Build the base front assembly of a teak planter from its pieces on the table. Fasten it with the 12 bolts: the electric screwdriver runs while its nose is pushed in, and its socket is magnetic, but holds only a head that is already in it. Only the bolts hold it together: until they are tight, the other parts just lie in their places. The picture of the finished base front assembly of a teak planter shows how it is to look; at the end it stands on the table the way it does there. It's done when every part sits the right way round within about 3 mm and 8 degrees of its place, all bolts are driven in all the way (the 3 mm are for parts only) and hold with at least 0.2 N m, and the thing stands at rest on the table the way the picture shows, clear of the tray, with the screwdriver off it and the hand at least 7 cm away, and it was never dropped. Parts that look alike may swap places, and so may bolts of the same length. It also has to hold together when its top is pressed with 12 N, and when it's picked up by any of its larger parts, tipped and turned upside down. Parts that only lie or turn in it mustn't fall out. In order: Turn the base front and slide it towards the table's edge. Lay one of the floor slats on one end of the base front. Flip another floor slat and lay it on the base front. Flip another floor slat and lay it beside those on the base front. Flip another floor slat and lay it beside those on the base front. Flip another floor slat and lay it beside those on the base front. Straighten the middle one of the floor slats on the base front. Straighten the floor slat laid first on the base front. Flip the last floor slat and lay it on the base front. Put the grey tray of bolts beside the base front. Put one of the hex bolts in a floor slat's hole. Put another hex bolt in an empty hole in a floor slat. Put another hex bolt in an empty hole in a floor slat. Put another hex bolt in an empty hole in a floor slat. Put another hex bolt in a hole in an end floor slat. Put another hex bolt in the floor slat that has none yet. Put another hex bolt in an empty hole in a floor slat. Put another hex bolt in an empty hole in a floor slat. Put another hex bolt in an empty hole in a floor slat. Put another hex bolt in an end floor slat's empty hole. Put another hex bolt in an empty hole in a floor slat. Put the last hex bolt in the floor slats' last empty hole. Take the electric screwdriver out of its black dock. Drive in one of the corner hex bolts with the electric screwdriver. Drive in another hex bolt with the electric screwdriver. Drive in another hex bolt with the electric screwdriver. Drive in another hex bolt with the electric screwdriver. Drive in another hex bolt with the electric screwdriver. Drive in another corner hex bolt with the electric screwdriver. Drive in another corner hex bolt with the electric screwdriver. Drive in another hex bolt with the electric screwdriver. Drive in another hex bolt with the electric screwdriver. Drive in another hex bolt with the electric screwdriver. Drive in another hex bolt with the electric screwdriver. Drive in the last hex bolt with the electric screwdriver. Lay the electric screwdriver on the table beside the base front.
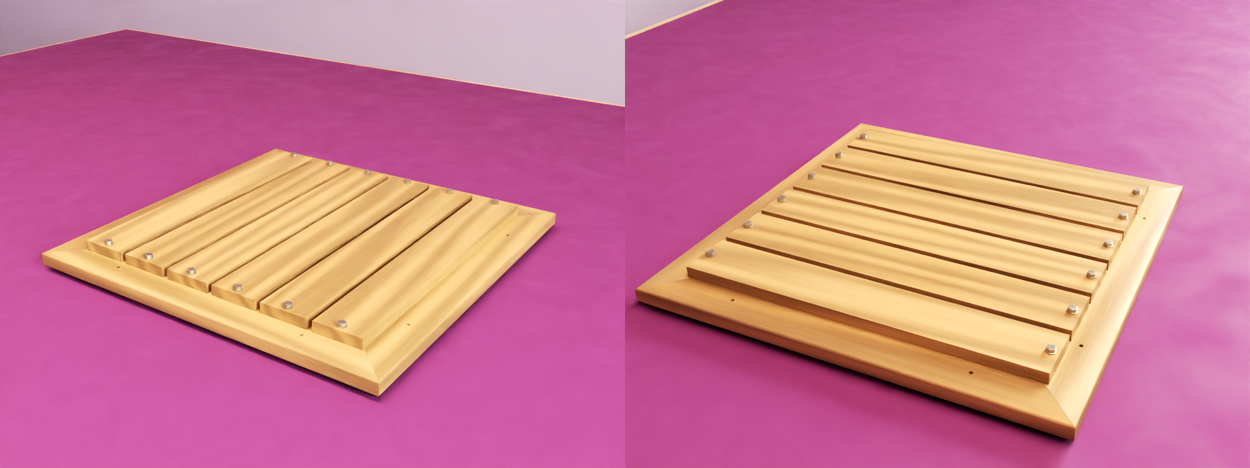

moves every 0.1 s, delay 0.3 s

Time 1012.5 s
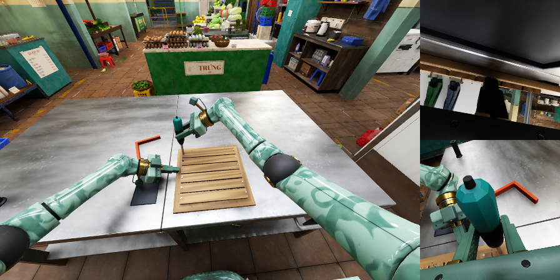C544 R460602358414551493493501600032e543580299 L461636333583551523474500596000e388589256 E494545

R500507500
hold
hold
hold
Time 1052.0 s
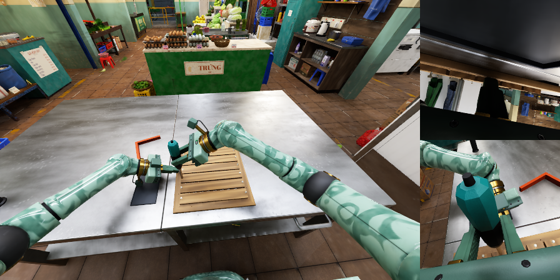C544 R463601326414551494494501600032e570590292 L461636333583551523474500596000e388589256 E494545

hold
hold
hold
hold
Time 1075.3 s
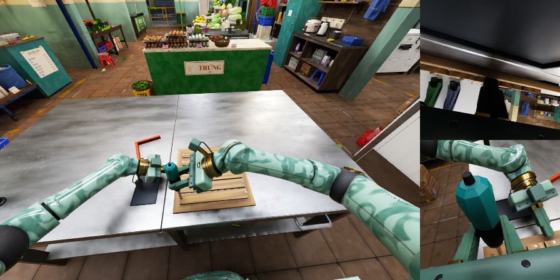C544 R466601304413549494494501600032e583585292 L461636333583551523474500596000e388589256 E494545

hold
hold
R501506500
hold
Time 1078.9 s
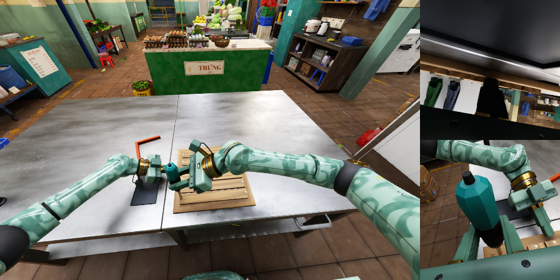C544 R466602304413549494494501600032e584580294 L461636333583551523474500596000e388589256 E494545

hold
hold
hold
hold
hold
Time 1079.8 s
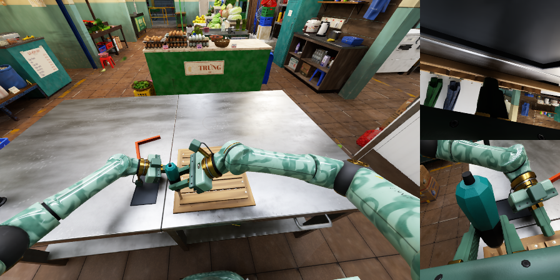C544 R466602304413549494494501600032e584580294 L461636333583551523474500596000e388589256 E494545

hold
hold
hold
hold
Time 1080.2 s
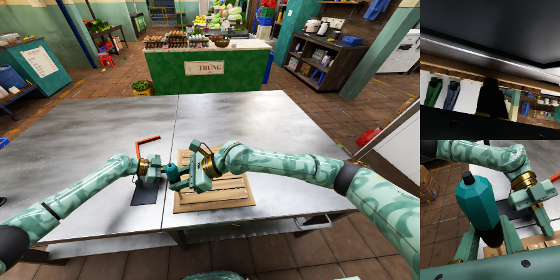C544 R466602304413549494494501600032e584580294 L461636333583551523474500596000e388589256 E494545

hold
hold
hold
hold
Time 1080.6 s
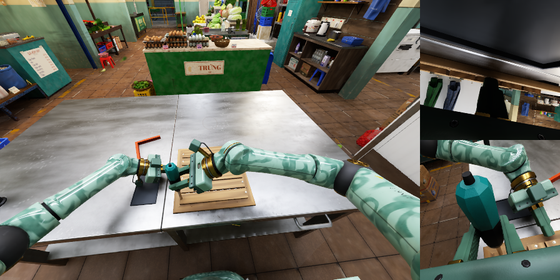C544 R466602304413549494494501600032e584580294 L461636333583551523474500596000e388589256 E494545

hold
hold
hold
hold
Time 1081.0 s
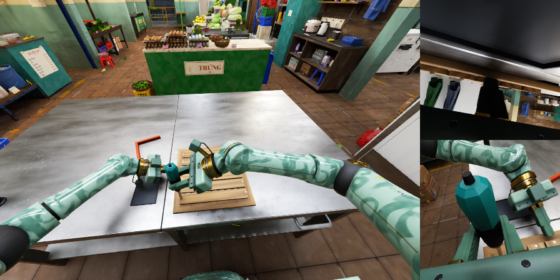C544 R466602304413549494494501600032e584580294 L461636333583551523474500596000e388589256 E494545

hold
hold
hold
hold
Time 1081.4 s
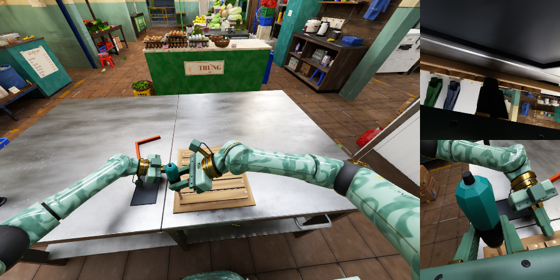C544 R466602304413549494494501600032e584580294 L461636333583551523474500596000e388589256 E494545

hold
hold
hold
hold
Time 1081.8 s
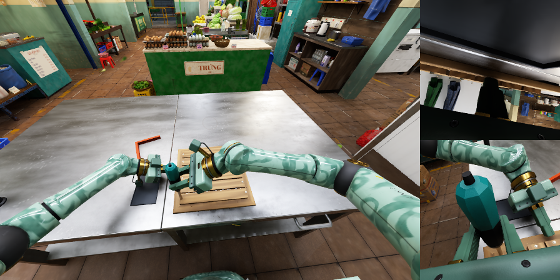C544 R466602304413549494494501600032e584580294 L461636333583551523474500596000e388589256 E494545

hold
R501504500
R501502500
R501496500
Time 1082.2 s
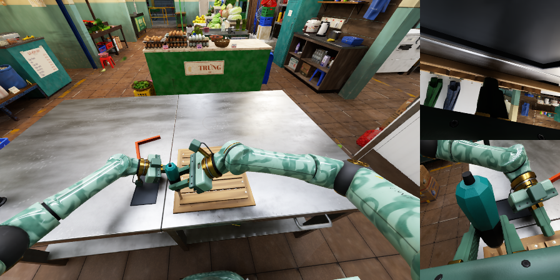C544 R466602304413549494494501600032e584580294 L461636333583551523474500596000e388589256 E494545

R502491500
R502488500
R502485500
R503489503
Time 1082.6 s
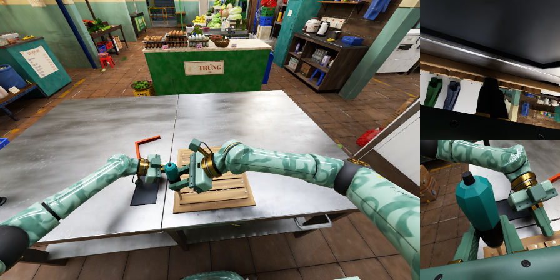C544 R466601304413549494494501600032e585579295 L461636333583551523474500596000e388589256 E494545

R506493507
R512496513
R518498519 L500502499
R522499523 L500498499
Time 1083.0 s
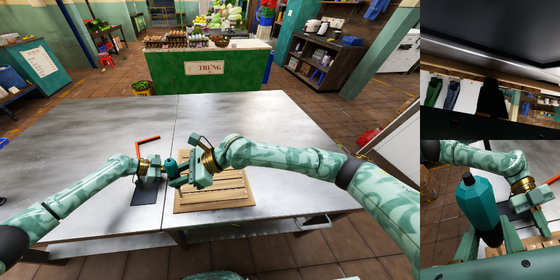C544 R467596305414550494494502600032e586576296 L461636333583551523474500596000e388589256 E494545

R524499525 L500493499
R525499526 L502485500
R524499526 L507479500500501500500
R523498525 L517480501500502500500
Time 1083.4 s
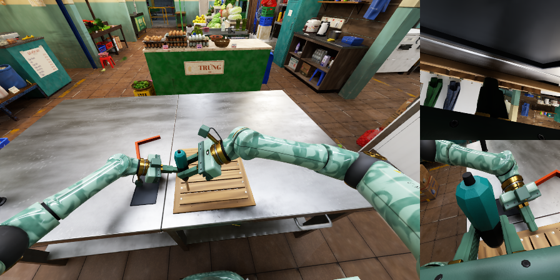C544 R475596313414550494494502600032e592573295 L461635333583551523474500596000e388589256 E494545

R522498523 L528487502500503500500
R522499523 L541493502500503500500
R524500525 L549498502500504500500
R525500526 L552498504500505500500
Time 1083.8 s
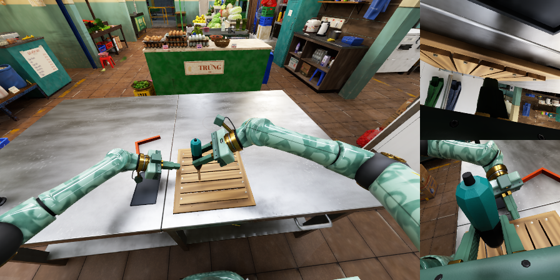C544 R484595324414550494494502600032e596572293 L466628333583552521476500597000e388586259 E494545

R525499526 L551498506500505500500
R525499525 L548498506500504500500
R524499525 L546498505501504500500
R523499524 L545498504501504500500
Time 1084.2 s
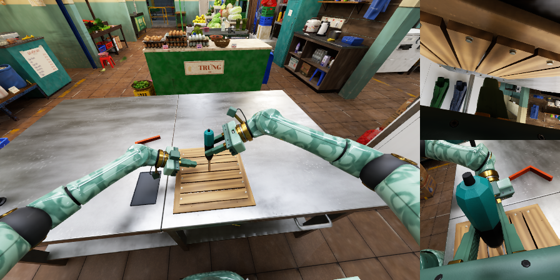C544 R494595335414550493494502600032e598571292 L486627335584551515482500598000e401588269 E494545

R523499524 L545499504500504500500
R523499525 L536504503500503500500
R523498525 L525509502
R522498524 L512514501500501500500
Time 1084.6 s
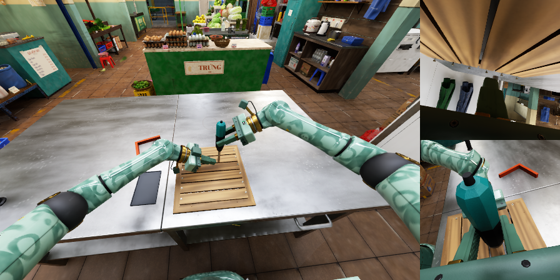C544 R505596346414550493494502600032e598570292 L506626338585551510488500599000e416588277 E494545

R522498523 L503515501
R520499522 L499512501
R518499520 L499508500
R514499515 L499505500
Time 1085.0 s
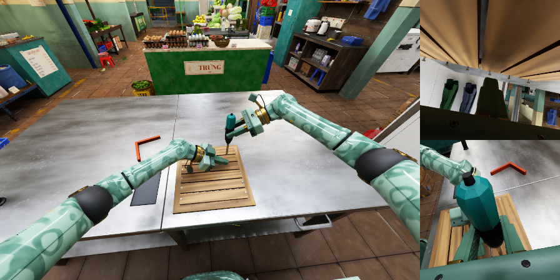C544 R514595357413550493493502600032e595568295 L515631339586551507492500600000e425590279 E494545

R509500509
R504499504501501500500 L499502500
hold
hold
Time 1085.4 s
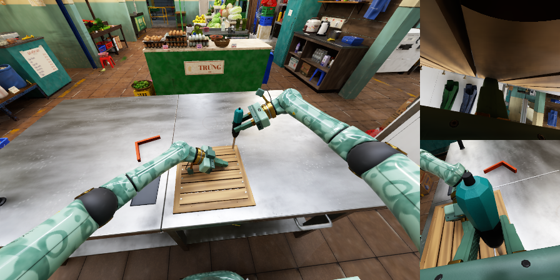C544 R521595364413550493493502600032e591567298 L515634340586551507491500600000e426591278 E494545

hold
hold
hold
hold
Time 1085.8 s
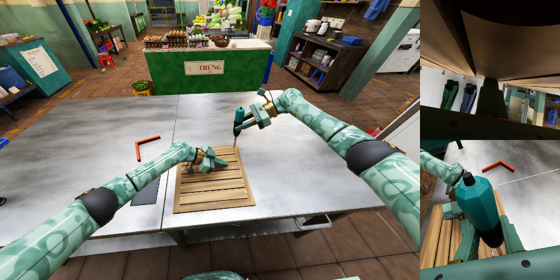C544 R522595365414550494494501600032e591567298 L515634340586551507491500600000e426591278 E494545

hold
hold
hold
hold
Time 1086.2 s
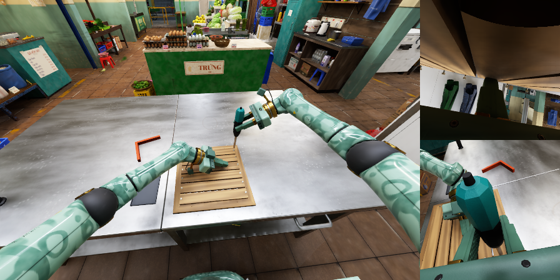C544 R522596365414550494494501600032e591567298 L515634340586551507491500600000e426591278 E494545

hold
hold
hold
hold
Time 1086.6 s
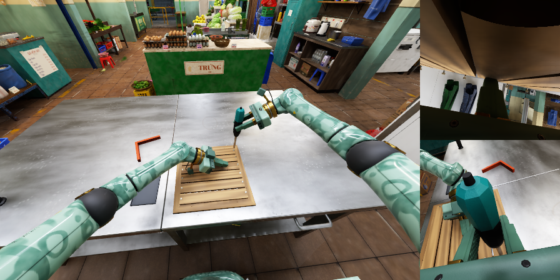C544 R522595365414550494494501600032e591567298 L515634340586551507491500600000e426591278 E494545

hold
hold
hold
hold
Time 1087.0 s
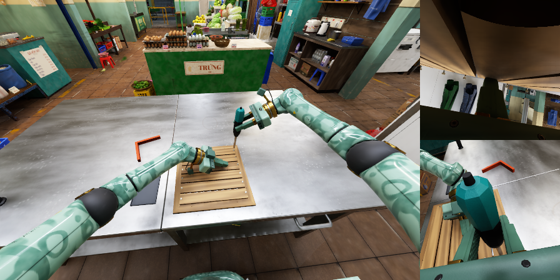C544 R522595365414550494494501600032e591567298 L515634340586551507491500600000e426591278 E494545

hold
hold
hold
hold
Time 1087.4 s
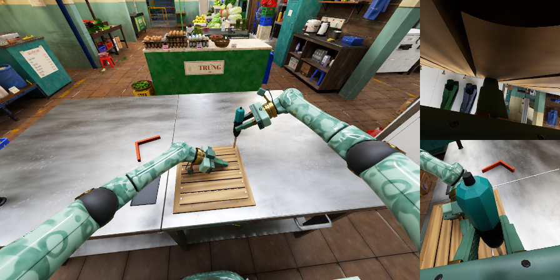C544 R522595365414550494494501600032e591567298 L515634340586551507491500600000e426591278 E494545

hold
hold
hold
hold
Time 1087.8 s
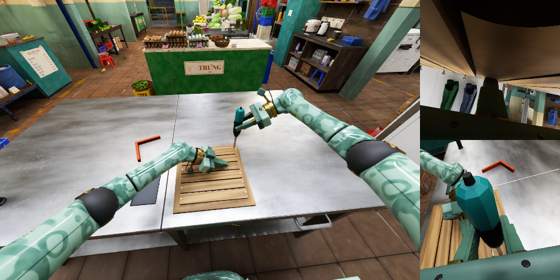C544 R522595365414550494494501600032e591567298 L515634340586551507491500600000e426591278 E494545

hold
hold
hold
hold
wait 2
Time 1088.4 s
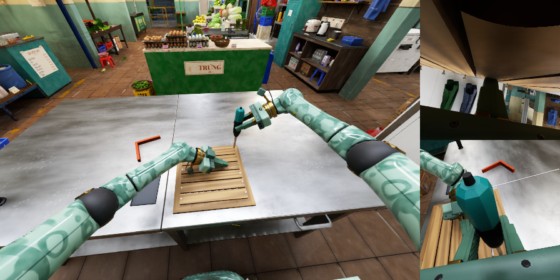C544 R522595365414550494494501600032e591567298 L515634340586551507491500600000e426591278 E494545

hold
hold
hold
hold
hold
